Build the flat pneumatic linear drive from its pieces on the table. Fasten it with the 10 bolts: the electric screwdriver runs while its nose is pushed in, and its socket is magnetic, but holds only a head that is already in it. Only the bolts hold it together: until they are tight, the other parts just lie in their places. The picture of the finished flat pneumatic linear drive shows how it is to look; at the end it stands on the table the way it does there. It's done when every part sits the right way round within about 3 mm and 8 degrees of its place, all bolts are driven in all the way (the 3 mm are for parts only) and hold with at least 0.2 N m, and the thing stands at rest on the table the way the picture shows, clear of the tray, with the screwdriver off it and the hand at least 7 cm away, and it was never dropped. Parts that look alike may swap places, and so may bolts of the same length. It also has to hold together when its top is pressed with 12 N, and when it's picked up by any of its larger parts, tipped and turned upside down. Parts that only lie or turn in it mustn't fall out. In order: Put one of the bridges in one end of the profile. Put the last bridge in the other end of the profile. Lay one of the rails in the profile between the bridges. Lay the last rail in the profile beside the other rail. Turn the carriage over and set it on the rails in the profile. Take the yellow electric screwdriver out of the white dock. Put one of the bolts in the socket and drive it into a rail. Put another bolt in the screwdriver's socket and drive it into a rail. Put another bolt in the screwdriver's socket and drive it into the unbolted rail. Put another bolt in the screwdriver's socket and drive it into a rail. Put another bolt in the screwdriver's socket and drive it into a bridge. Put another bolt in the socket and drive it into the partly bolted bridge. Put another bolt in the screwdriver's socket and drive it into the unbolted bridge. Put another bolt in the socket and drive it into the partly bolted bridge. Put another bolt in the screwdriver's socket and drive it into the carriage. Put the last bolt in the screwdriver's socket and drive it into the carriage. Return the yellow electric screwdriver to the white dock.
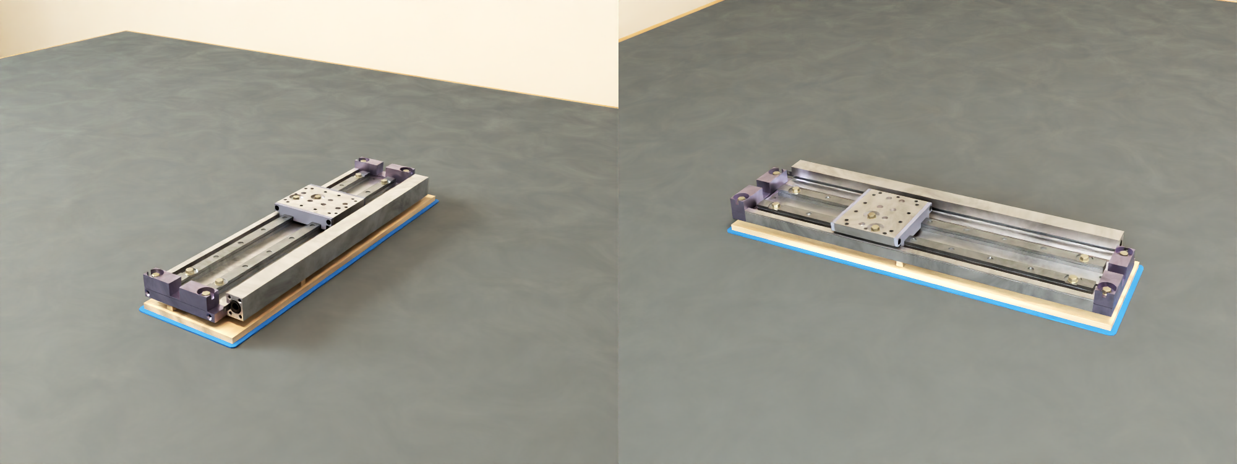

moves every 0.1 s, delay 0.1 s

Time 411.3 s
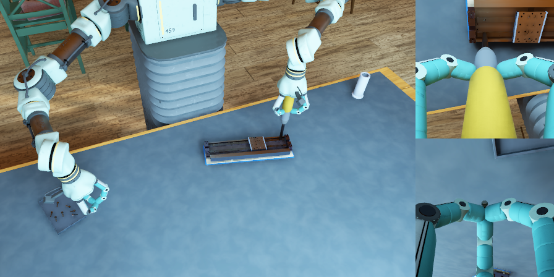C547 R417733404526597501494500600000t500493634i507504634m494504632e371668466 L567705477499600499419498441024t500523632i516491632m484491632e602626537

R535499519485454487500 L495471498499502503500
R535498519483454487500 L486466492497504506500i481515482m516507489
R534498520482455487500 L477473485495506510500i481515483
R535498519480456487500 L468485475493509515500
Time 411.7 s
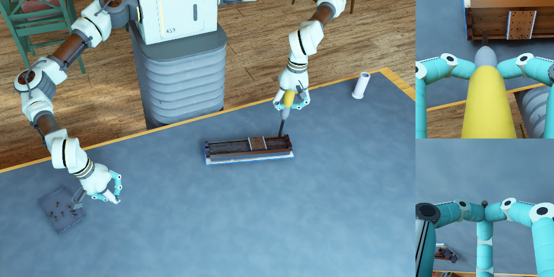C547 R431733410539592503442522578000t500493634i507504634m494504632e370670468 L565697476495600498418495443024t500523632i517491632m484491632e601623538

R535499518478457486500 L461495468492512520500
R534500517477458486500i493495494 L456503464492514522500
R533500518475458486500 L454505462491514523500i481514483
R533499519474459486500 L453506461491514523500
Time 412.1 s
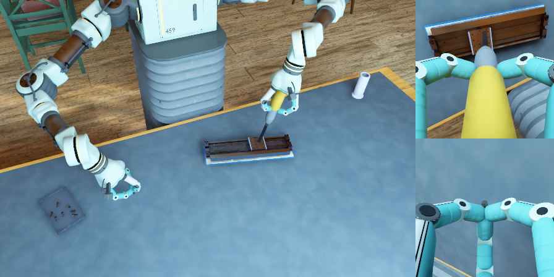C547 R444733417552585504417549528000t500493634i507504634m494504632e370674469 L551694465473596491415472456024t500523632i517492633m484491632e599628532

R534499519472460486500 L453505462490514523500
R535499519471462485500 L453505462490514524500i481514482
R535500518470463485500 L453506462490513523500
R535500518469464485500 L454510465492512521500m515508489
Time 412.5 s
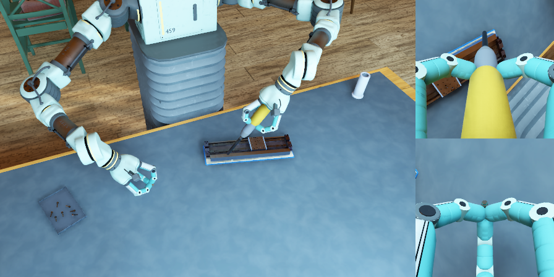C547 R457733423563577506428561467000t500493634i507504634m494504632e371678471 L533696450445583489421444476024t500523632i517491632m484491632e594641522

R534501517468466486500 L454513470493510517500
R530505516471471488500 L457518478495507512500t501485489
R524507513477477490500 L462520487496504508500t501485489i480514482
R515508509485485493500 L472518494
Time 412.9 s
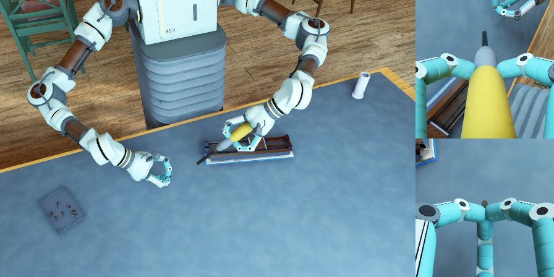C547 R469734429573568507463549421000t500493634i507504634m494504632e374684472 L515701439427568491433426491024t500523632i517492632m484491632e582654510

R509507506491492496500 L482513499t501485489
L491506501t501485489
Lt501485489
Lt501485489
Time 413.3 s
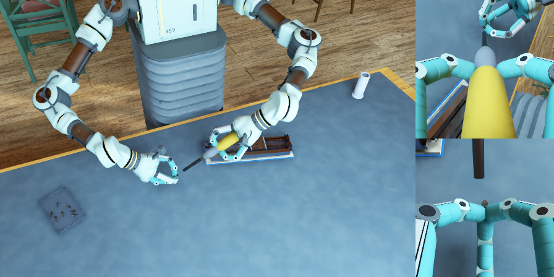C547 R474737431576564508477538410000t500493634i507504634m494504632e376688472 L507707437424565491435424493024t500523632i517491632m484491632e578660508

Lt501485489
Lt501485489
Lt501485489
L501498502t501485489
Lt501485489
Lt501485489
R500499501500499500500 Lt501485489m515509489
Lt501485489
hold
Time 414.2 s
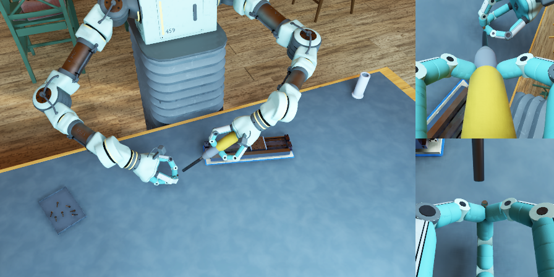C547 R474737431576564508477538410000t500493634i507504634m494504632e376688472 L507707437425565491435424493024t500523632i517491632m484491632e578660508

R501498502 Lt501485489i480514481
Lt501485489
Lt501485489
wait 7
R503496503
R506493505
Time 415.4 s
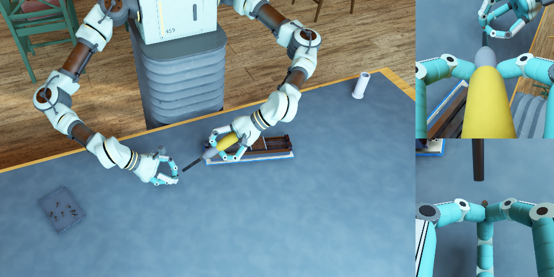C547 R474737431576564508478538410000t500493634i507504634m494504632e376688472 L507707437425565491435424493024t500523632i517491632m484491632e578660508

R509490506
R509490505
R508491504
R506494503
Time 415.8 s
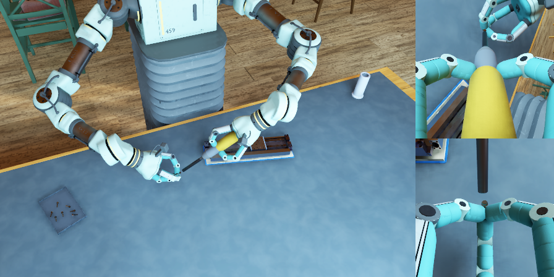C547 R476734432576564508478538410000t500493634i507504634m494504632e377687472 L507707437425565491435424493024t500523632i517491632m484491632e578660508

R504495502
R503496501
Li480514482
hold
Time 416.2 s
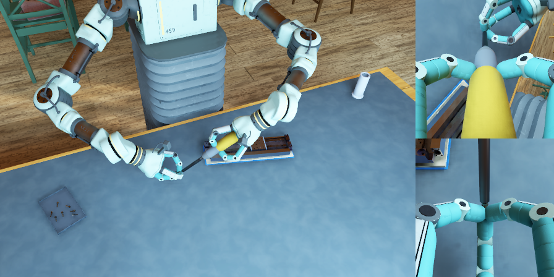C547 R478733433576564508478538410000t500493634i507504634m494504632e377687471 L507707437425565491435424493024t500523632i517491632m484491632e578660508

R502499501
hold
R503500502
hold
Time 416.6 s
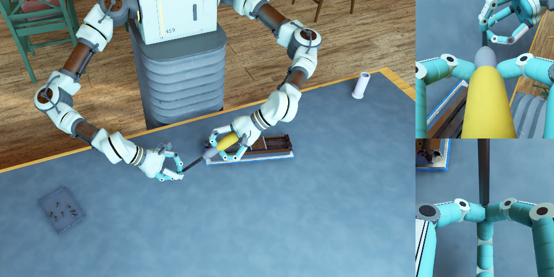C547 R478733433576564509478538410000t500493634i507504634m494504632e378687471 L507707437425565491435424493024t500523632i517491632m484491632e578660508

R501499502499500504500
R500497502499500509500 L500498502501500500500
R500496501498500513500 L500498502505496501500
R500496501498500514500 L500498502511490502500
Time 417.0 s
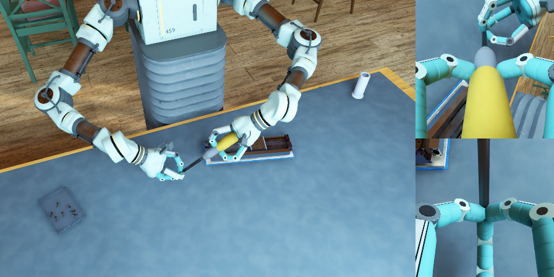C547 R478733433574567508476537410000t500493634i507504634m494504632e379686470 L507707437425565491435424493024t500523632i517491632m484491632e578660508

R500495501498500514500 L500497503517484502500t501485489i480513482e499495498
R500495501498500513500e514490488 L500497503522481503500t501485489
R500495501499500510500 L500496503524478503500
L500498503526477503500t501485489
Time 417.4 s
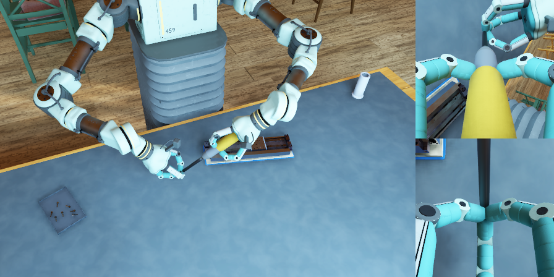C547 R478732433561579506471530409000t500493634i507504634m494504632e382680465 L507707437425565491440426468024t500523632i517491632m484491632e578659508

Ri493496494 L500497503526477503500
L500498503527477503500t501485489i480514481
L499498503527477503500t501485489
R500497502 L499497502527476503500i479514481
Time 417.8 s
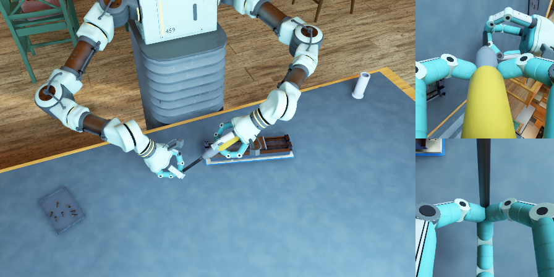C547 R478732433557582506469529409000t500493634i507504634m494504632e383680464 L507707437425565490458441431024t500523632i517491632m484491632e579657508

L499497502526476503500
R501497502 L500497502526477502500
R502498502 L500498502526477502500
L500498502527477503500
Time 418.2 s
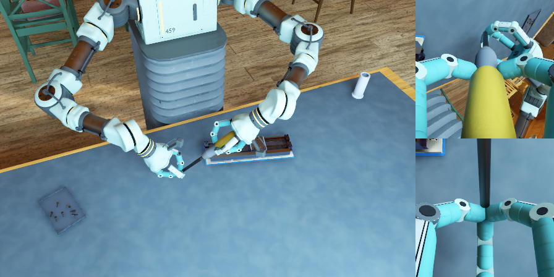C547 R478732433557582506469529409000t500493634i507504634m494504632e383680464 L507706437426566489485468407024t500523632i517491632m484491632e579655508

R501498501 L500498502526477503500e496491496
R501497500 L499497502525477502500
L499497502523479502500
R500497502 L499498502522481502500
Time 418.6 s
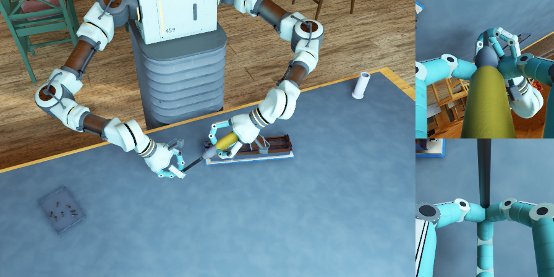C547 R478732433557582506469529409000t500493634i507504634m494504632e383679464 L507706437426567490514500401024t500523632i516491632m484492632e578652507

R501497502 L500498502518485502500
R502496502 L500498502514489501500
L500498502508493500500t501484489i479514480
Lt501484489
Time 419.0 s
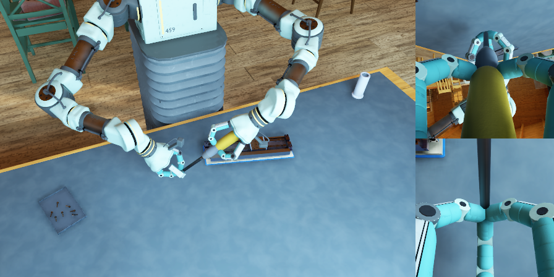C547 R478732433557582506469529409000t500493634i507504634m494504632e383679464 L506706437426567490534524409024t500523632i516491632m483492632e578650506

L500499502i480514481
Lt501484489
hold
hold
